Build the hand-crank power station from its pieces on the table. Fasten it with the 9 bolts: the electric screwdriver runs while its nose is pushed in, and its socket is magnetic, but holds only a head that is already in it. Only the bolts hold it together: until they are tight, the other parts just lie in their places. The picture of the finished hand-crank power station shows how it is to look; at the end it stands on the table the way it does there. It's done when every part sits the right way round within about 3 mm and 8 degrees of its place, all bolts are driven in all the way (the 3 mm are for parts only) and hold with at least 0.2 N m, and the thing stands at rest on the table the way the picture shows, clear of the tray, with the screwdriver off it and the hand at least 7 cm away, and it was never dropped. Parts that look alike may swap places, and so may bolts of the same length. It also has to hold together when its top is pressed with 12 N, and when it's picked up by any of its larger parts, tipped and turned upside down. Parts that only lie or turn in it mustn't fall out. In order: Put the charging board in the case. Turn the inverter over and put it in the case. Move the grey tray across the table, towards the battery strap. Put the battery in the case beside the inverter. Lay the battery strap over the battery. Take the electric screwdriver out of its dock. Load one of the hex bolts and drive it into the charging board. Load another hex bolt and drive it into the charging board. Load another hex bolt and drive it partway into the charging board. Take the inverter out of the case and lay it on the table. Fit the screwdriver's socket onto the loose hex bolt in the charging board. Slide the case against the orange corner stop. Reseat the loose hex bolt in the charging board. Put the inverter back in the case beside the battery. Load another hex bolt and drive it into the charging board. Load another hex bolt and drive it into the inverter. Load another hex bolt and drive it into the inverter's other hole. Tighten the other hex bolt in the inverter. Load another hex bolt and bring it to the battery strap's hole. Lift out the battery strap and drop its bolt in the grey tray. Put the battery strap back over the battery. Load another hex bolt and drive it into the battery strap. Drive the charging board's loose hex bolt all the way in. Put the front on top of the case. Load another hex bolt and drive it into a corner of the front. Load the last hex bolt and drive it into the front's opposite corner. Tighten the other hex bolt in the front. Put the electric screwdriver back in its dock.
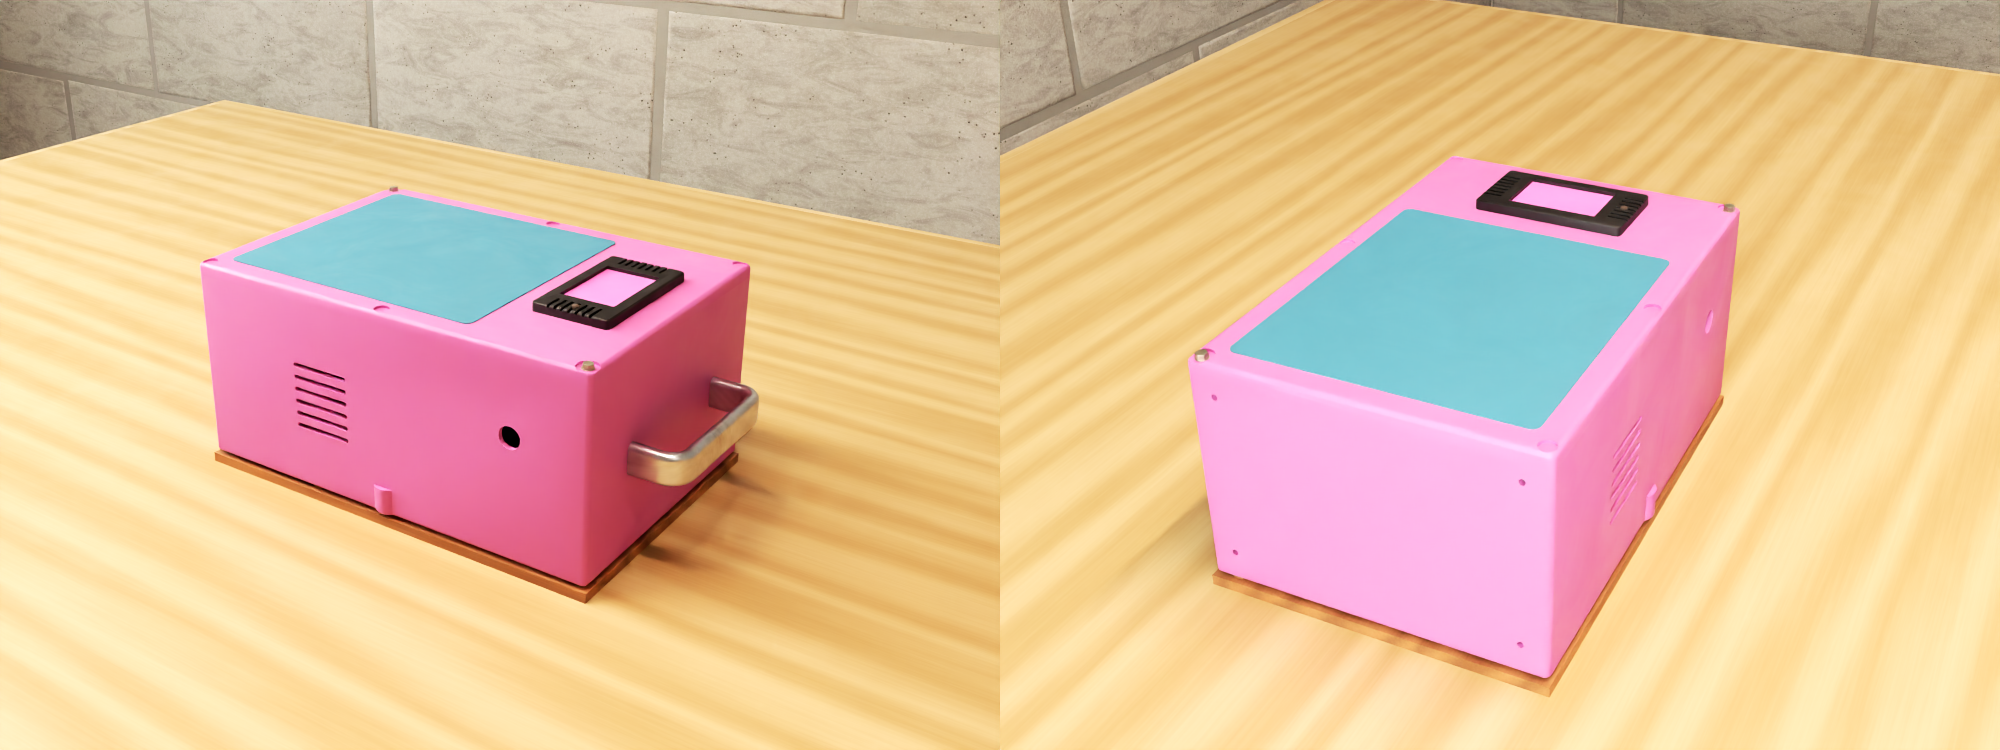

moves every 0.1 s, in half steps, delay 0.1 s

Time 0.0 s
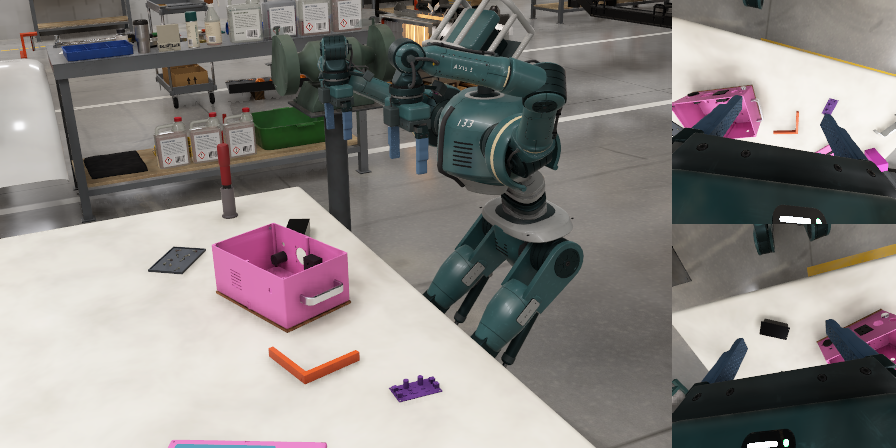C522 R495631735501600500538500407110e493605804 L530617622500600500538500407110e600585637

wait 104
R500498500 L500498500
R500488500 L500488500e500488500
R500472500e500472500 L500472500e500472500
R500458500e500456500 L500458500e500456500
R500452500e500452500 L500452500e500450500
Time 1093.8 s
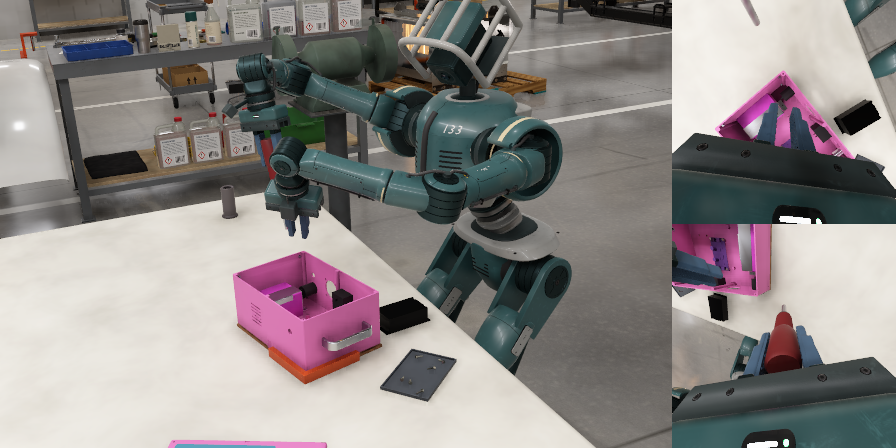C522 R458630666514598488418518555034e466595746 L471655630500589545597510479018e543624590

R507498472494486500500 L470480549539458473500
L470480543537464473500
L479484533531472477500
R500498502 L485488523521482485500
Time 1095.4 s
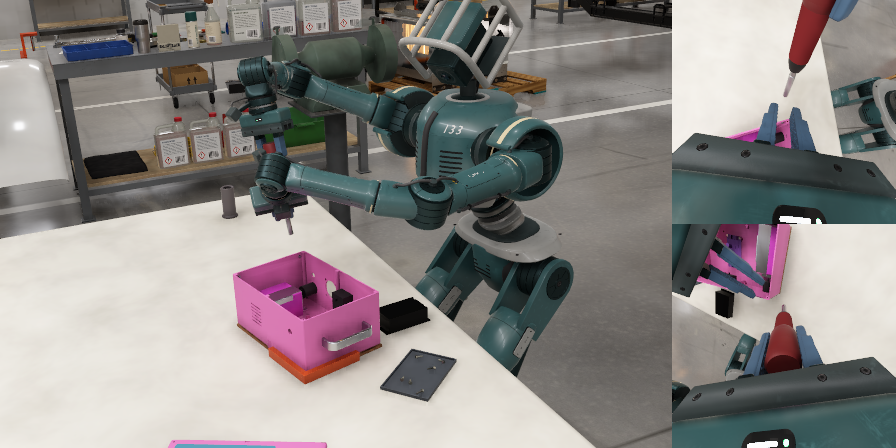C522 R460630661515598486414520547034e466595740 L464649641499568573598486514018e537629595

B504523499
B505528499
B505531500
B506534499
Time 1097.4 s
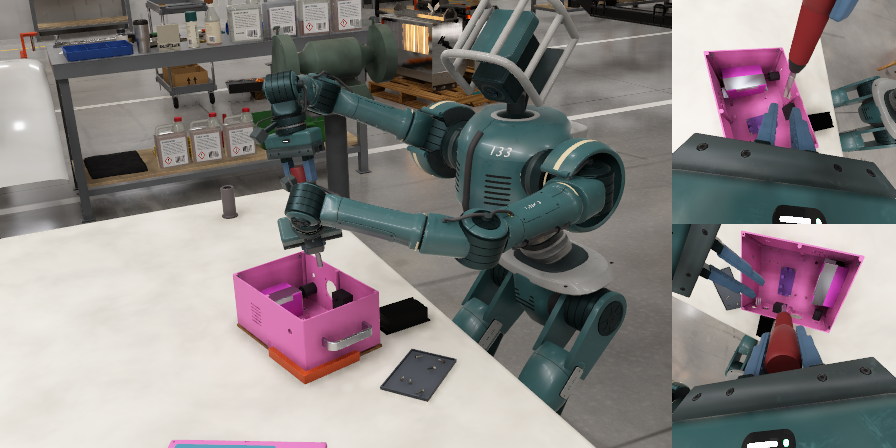C522 R477630616514598486414520548034e484595695 L481649596500568573598486514018e554629550

hold
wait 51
R500504500
R500512498
R500526498
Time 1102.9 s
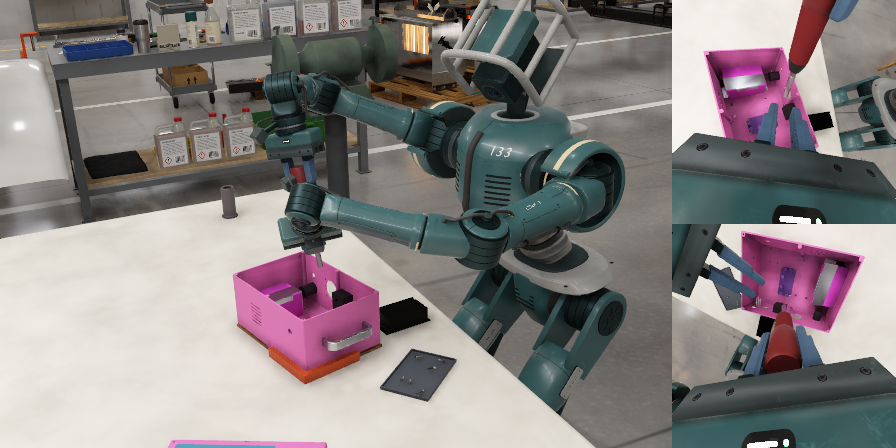C522 R478630616514598486414519548034e484596695 L481649596499568573598486514018e554629550

R500540496
R498554496
R498560496
R498560496
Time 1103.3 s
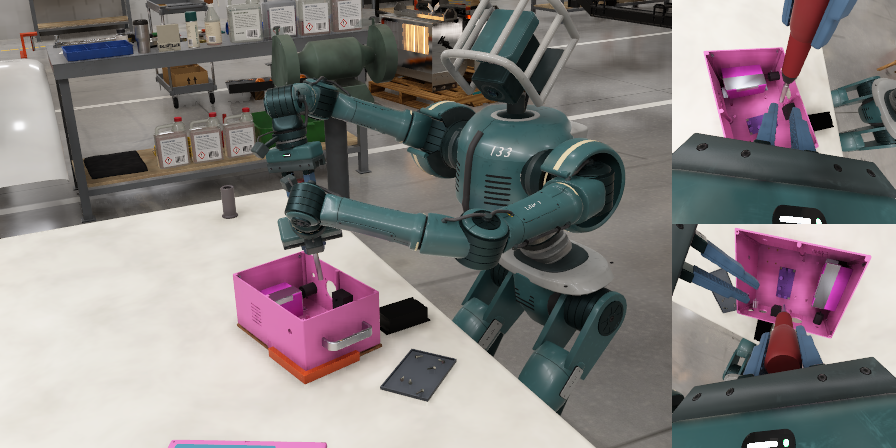C522 R477639615514598486414519548034e483599696 L481649596499568573598486514018e554629550

R500554498
R500546498
R502538500
R502530500
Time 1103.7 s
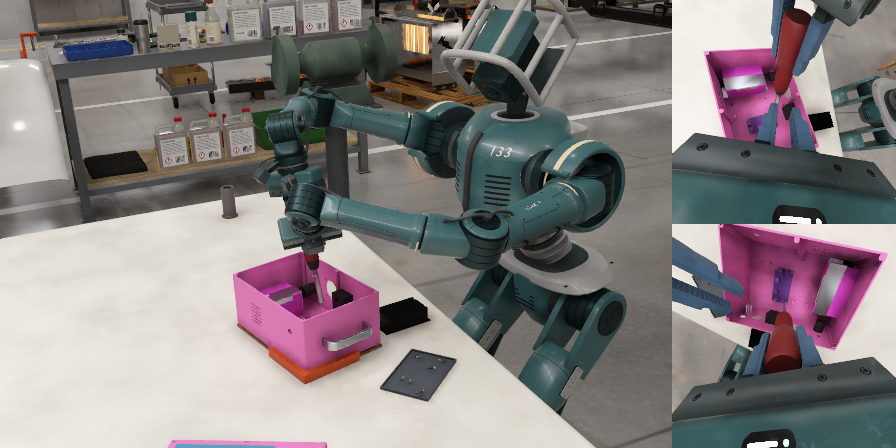C522 R477651614514598486414519548034e481605696 L481649596499568573598486514018e554629550

R502526500
R502518500
R500510500
R500504500
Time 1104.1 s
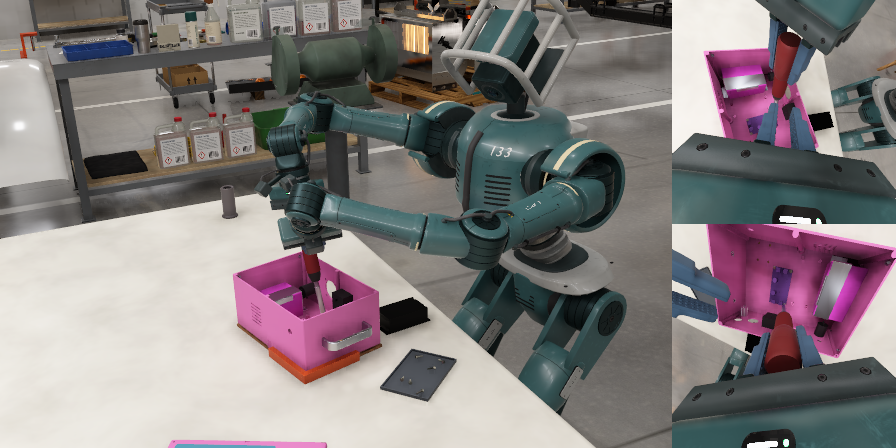C522 R478657614514598486414519548034e480607697 L481649596499568573598486514018e554629550

hold
hold
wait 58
R500502500
R502508498
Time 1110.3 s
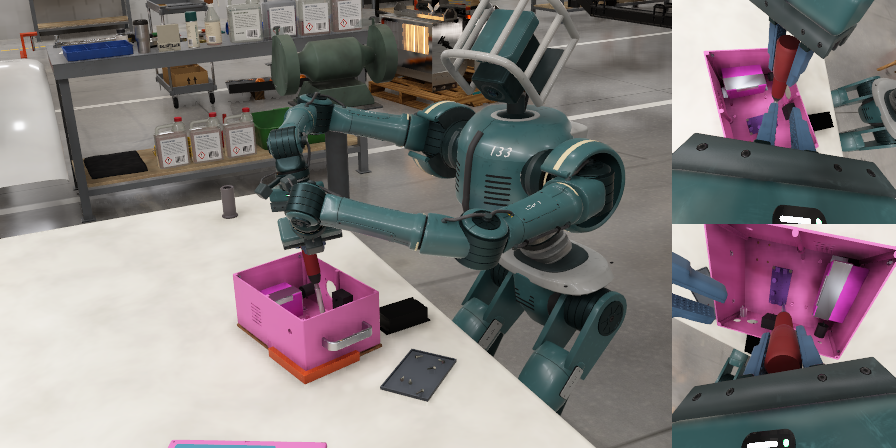C522 R477658614514598486414519548034e480608697 L481649596499568573598486514018e554629550

R502510498
R500508500
R500504500
R502504500
